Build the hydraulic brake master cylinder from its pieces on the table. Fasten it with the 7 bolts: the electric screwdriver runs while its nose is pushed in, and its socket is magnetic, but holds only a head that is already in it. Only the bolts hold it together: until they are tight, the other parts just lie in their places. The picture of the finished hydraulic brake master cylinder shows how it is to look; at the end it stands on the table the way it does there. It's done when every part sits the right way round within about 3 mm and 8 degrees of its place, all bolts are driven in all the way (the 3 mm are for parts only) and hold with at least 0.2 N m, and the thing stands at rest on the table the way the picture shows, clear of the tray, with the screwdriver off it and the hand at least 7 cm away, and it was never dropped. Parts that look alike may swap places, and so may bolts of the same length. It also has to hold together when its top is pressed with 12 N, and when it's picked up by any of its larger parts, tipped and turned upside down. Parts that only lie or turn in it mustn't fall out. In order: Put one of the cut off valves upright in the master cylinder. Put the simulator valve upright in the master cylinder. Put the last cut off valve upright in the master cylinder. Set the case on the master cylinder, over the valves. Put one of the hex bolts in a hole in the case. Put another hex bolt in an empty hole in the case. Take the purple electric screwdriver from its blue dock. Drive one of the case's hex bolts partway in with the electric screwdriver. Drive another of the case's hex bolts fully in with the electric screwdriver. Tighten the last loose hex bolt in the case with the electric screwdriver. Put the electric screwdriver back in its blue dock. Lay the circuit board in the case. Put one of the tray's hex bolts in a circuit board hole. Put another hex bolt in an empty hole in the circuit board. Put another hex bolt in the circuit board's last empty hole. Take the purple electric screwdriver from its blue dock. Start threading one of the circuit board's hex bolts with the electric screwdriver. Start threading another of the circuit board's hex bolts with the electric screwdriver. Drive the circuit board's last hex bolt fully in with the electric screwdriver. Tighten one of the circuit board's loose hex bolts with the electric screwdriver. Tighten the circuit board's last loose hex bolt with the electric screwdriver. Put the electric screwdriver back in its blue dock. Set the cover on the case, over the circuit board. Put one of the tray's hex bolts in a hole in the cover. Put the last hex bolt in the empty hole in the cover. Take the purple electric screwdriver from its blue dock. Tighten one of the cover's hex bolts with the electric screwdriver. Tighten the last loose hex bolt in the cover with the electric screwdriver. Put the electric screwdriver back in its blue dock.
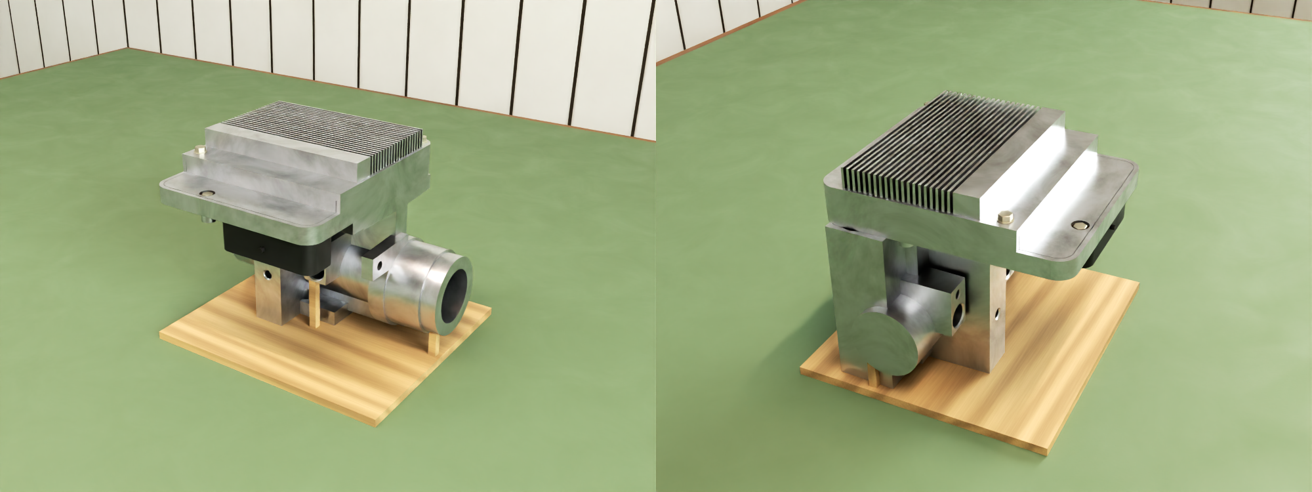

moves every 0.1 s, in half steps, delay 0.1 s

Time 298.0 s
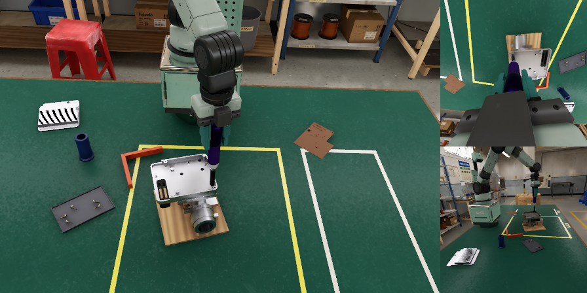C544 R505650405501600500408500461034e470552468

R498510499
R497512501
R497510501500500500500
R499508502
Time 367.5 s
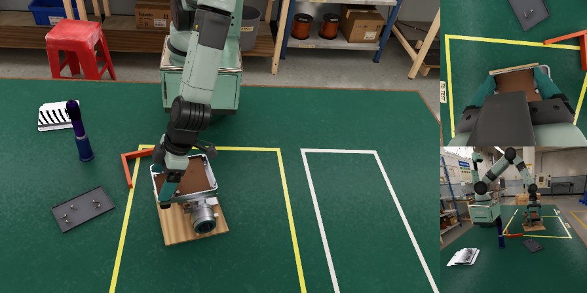C544 R471687404466594490472500596085e506565455

R498482499
R500472500
R500470500
R500482500
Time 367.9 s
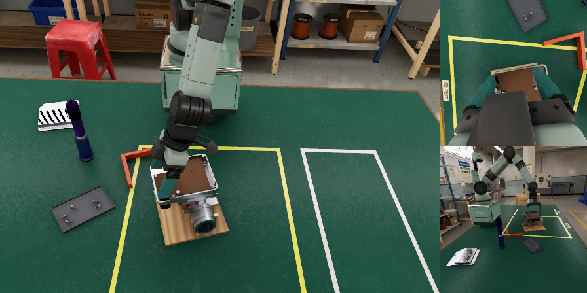C544 R471682404466594490472500596086e505563456

R499494502
hold
R500500500
hold
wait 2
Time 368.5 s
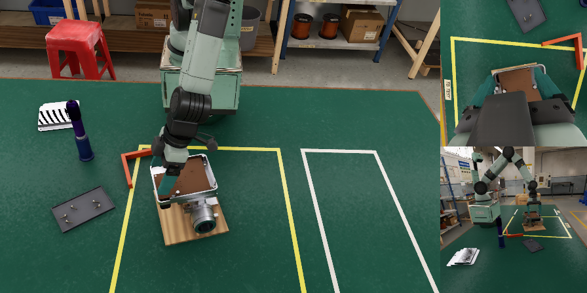C544 R471681404466594490472500596086e505561458

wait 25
R500500500500500500494
R506490507501500498500
R513476514503500493466
R521474522504498486500
R527482529505498483460
R530490532507500479470
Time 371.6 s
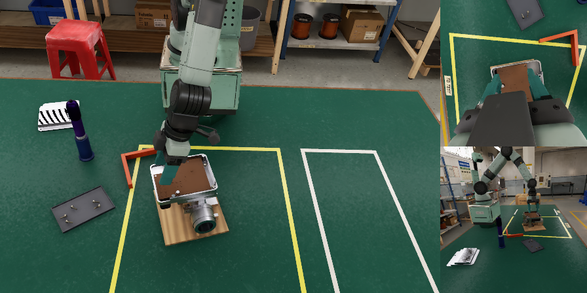C544 R474677407471595492471500596052e502557461

R529498534507500479463
R534504538506500475500
R542510548508500471500
R540520545508500475500
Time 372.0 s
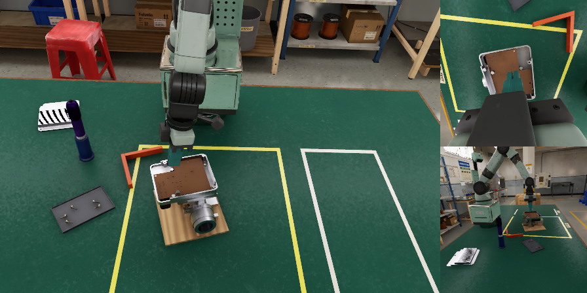C544 R481676415487599496471500596000e493552465

R528532536506500485500
R515536521
R506534507
R501522498
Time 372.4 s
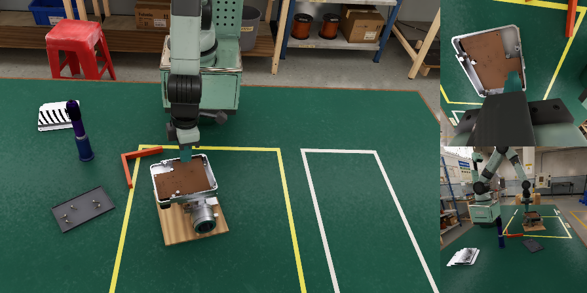C544 R487682422499600501471499596000e488553464

hold
R500500500
hold
hold
hold
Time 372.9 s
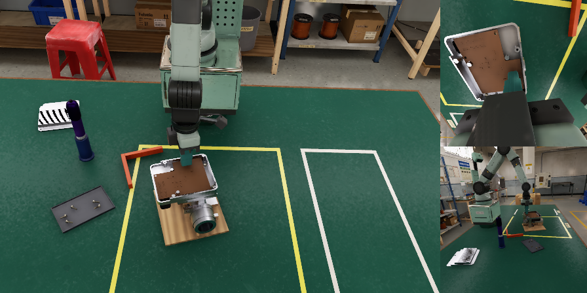C544 R487685422499600501471499596000e488555462

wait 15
R500502500
R498506499
R498508499
R500508500499500497500
R500508500
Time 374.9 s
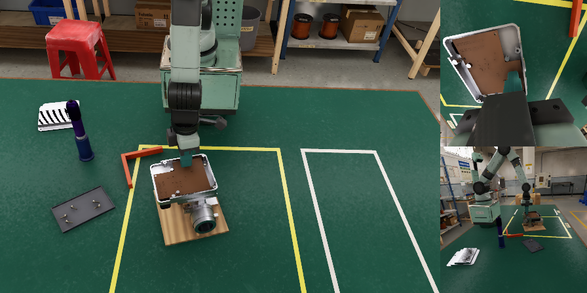C544 R487686422499600500471499596000e488556461

R498508499500500500500
R500506500
R500504500
R500500500
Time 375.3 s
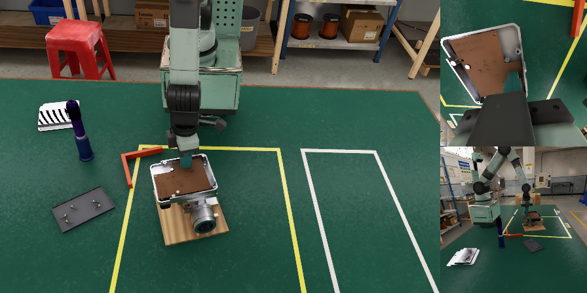C544 R487687422500600500471500596000e487556460

hold
hold
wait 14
R501502498
hold
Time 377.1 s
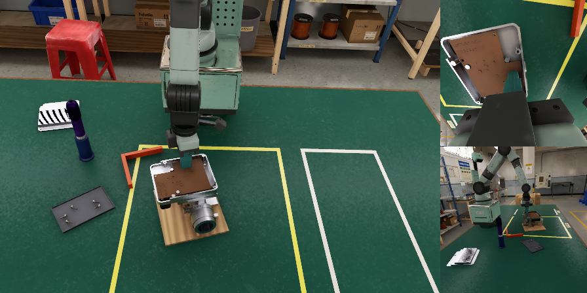C544 R487687422500600500471500596000e487556460

R502504501
hold
R499502502
hold
R498500499
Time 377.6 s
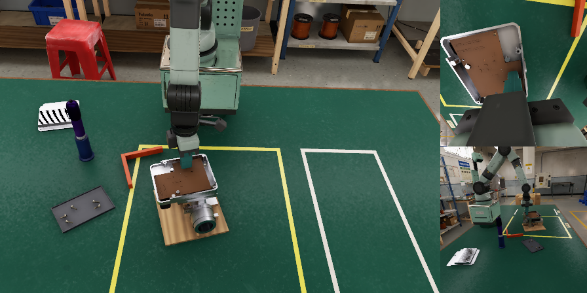C544 R487687422500600500471500596000e487556460

R499502497
R501502498
hold
R502502501
hold
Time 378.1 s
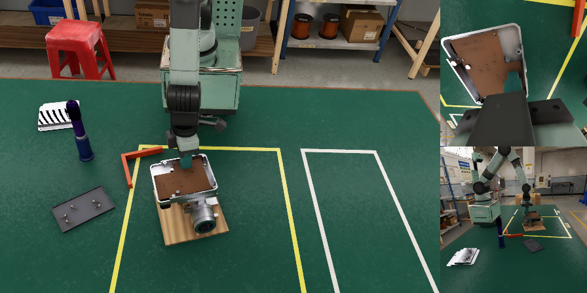C544 R487687422500600500471500596000e487556460

hold
R501500498
R501500498
R500502500
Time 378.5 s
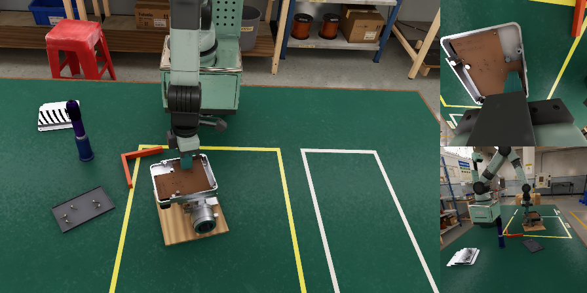C544 R487688422500600500471500596000e488557460

hold
R497502501
R497502503
hold
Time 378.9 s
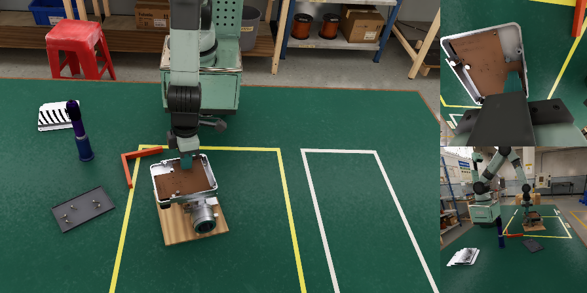C544 R487688422500600500471500596000e487557460

hold
hold
hold
hold
R500502500
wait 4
Re539504499
hold
hold
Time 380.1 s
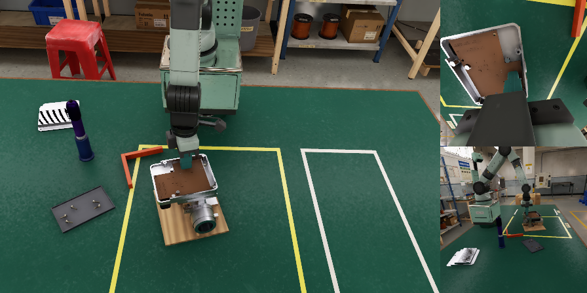C544 R487688422500600500471500596000e490557460

hold
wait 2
R500502500500502500500
hold
hold
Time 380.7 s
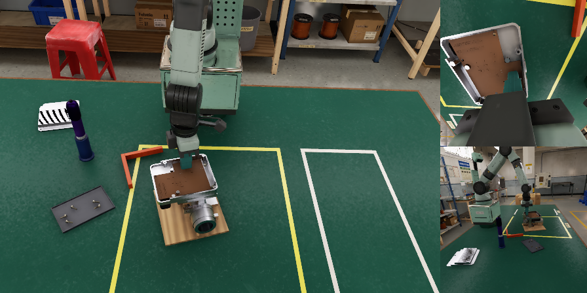C544 R487688422500600500471500596000e492557460

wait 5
R500500500
R500490500
R500480500
R500478500
R500482500
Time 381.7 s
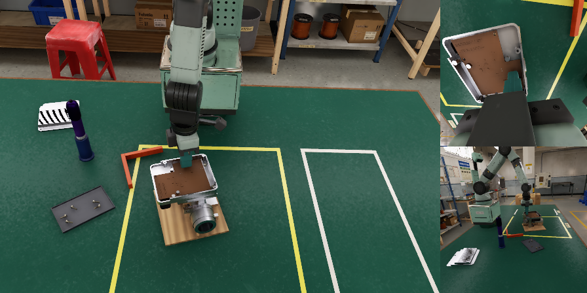C544 R487686422500600500472500596000e492556461

R501488498
R501496498
hold
hold
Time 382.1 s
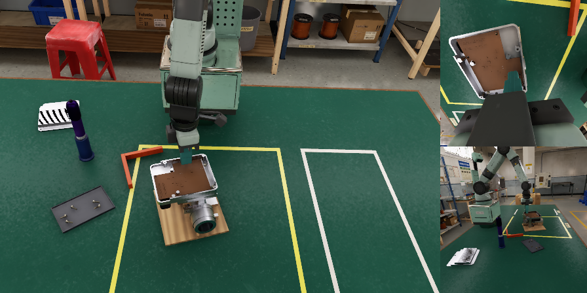C544 R487683422500600500472500596000e493554463

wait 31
R493492497
R480478491499502497500
R457472484499506491500
R430478475500510485500
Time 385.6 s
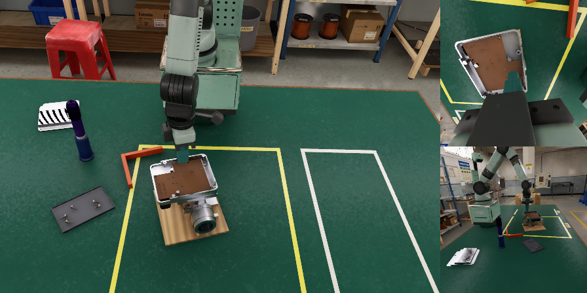C544 R484680421501600500473501596000e491553464

R411488469500514480514
R405498468499514476508
R404504466500514474510
R406510466502516475500
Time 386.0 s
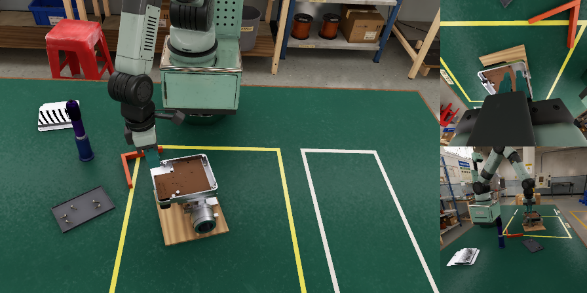C544 R465678414517599499483504598014e473555463

R405516468501516477506
R407522469501514477500
R407526469502514475500
R412528467503514477500
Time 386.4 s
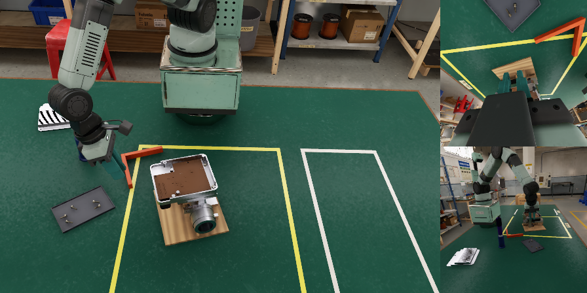C544 R444682407535594498495504600016e453566459

R414534468502514479500
R414542468504512480500
R416552469503510482500
R422562469502508486500
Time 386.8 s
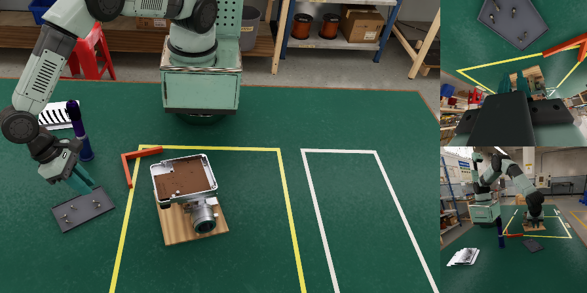C544 R425690400549587497504501600016e437587455

R431570473501506492500
R450574481
R466570488500502500500
R483552493
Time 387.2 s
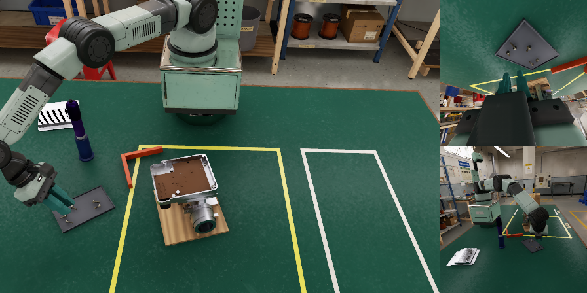C544 R412705395554584496508499600016e427615453

R495534496
R500528500
R500520500
R500510500
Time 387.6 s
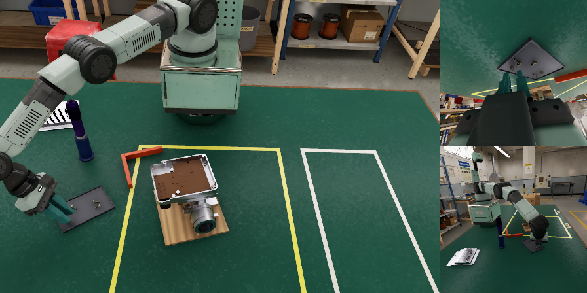C544 R411713395554584496508500600016e427627453

hold
hold
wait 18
R500502500
R503506499498502499500
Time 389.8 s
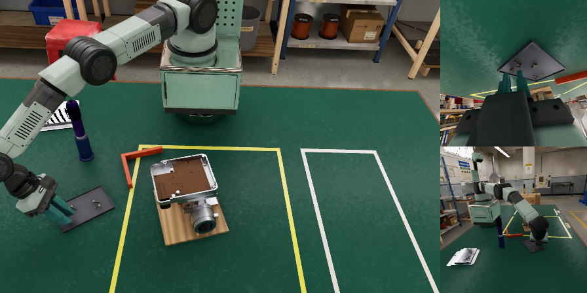C544 R411713395554584496508500600016e427628453

R502506501499506497500
R500504500500508500500
R500502500500512500500
R501500503500520500500
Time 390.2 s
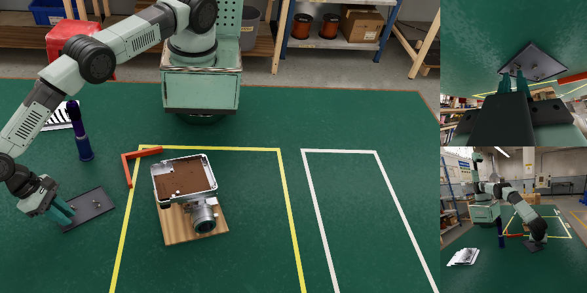C544 R411714395554584493513500599016e426627453

R498500504500528500500
R501500503500532500500
R500500504500532500500
R502500505500532500500
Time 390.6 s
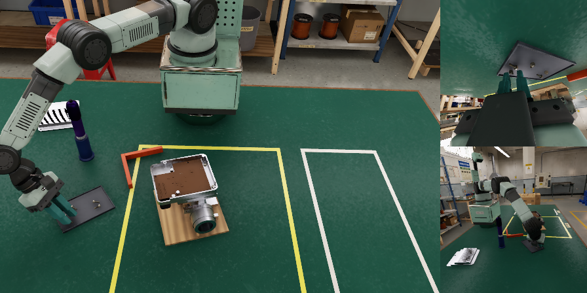C544 R411715395552584482533500594016e425618455

R503500503500526500500
R502500501500518500500
R498498499500504500500
R498498499500494500500
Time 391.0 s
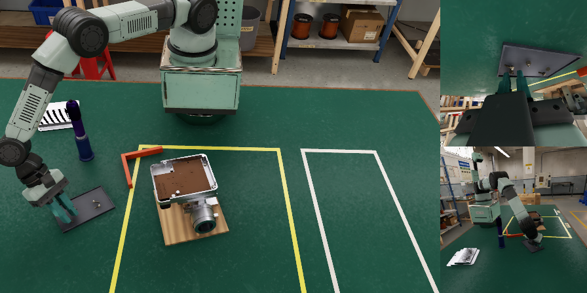C544 R412714396548584473548500587016e424611457

R498498499500486500500
R501498498500482500500
R501496498500484500500
R500496500500488500500
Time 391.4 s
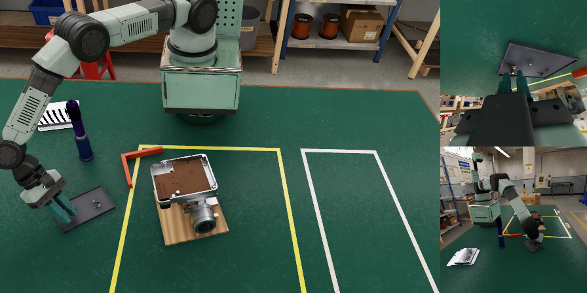C544 R411714396550584479539500592016e424613456

hold
R500500500
R498500499500498500500
R500500500
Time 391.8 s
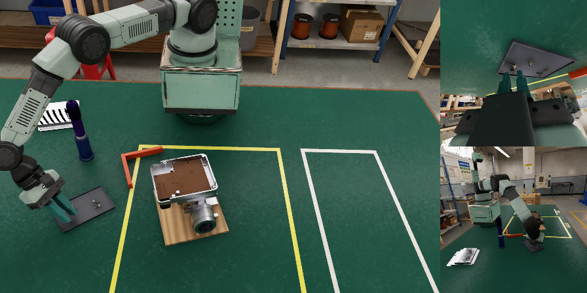C544 R411713396551584481535500594016e424615456

hold
hold
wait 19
R501500498500504500500
R501500498500506500500
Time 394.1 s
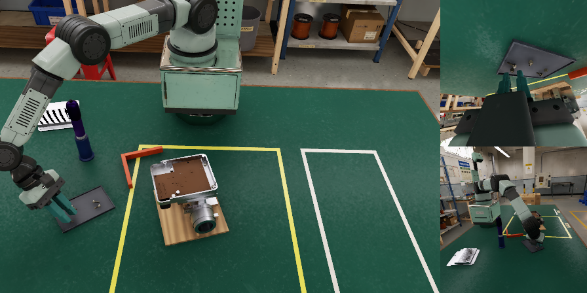C544 R411713396551584481535500594016e424615456

R501500498500508500500
R500500500500510500500
R500500500500510500500
R500502500500508500500
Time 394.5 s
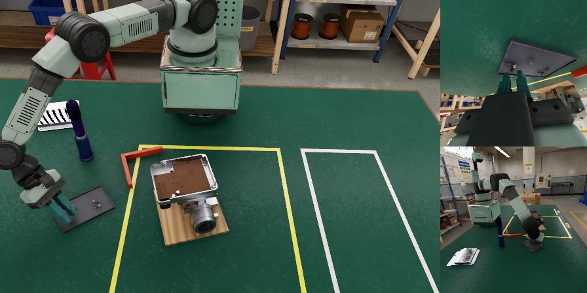C544 R412713395550584478540500592016e424613456

R502504501
R500506500
R500508500
R500510500
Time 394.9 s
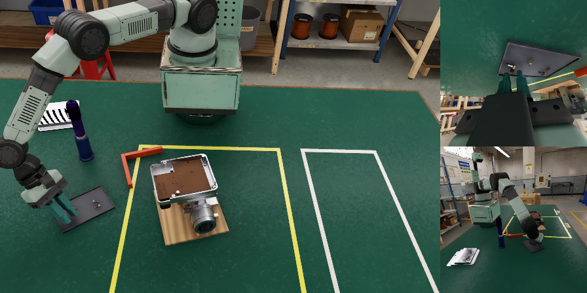C544 R412714395549584476543500590016e424613456

R501508498
R501508498
hold
R500500500
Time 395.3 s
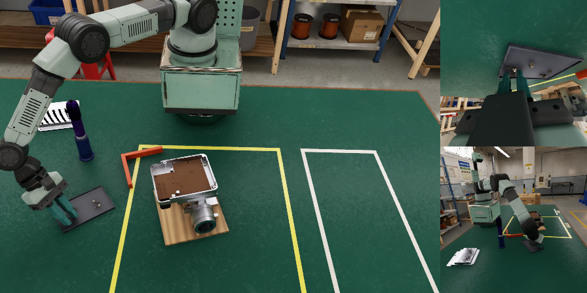C544 R412716395549584476543500590017e424614456

hold
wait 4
R500500500500500500497
hold
R500500500500500500497
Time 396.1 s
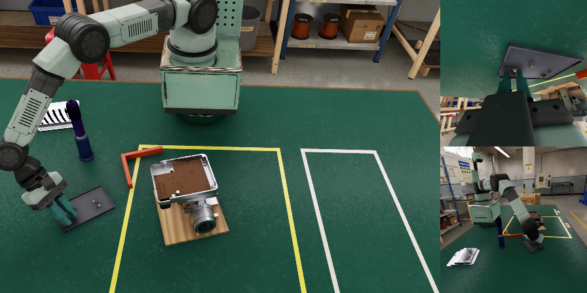C544 R412716395549584476543500590013e424614456

hold
R500500500500500500497
hold
hold
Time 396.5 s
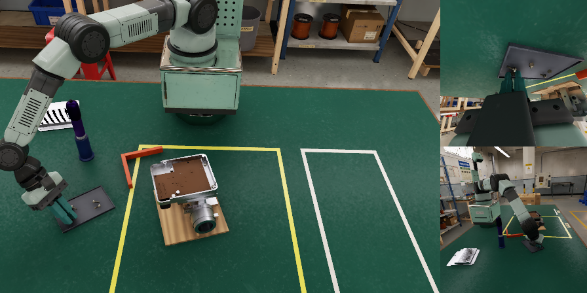C544 R412716395549584476543500590009e424614456

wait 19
R500490500
R500478500
R502456501
R508434501499498502500
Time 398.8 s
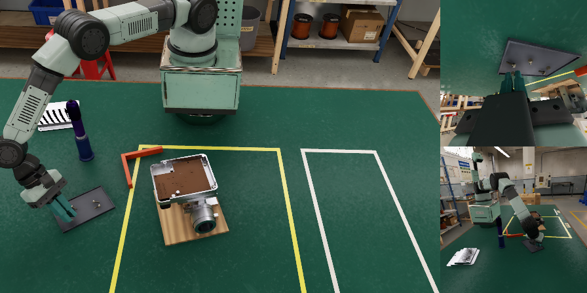C544 R412712395549584476543500590008e424612456

R522424500490482504500
R536424498480462507500
R542432498473450508500
R543446501470448509500
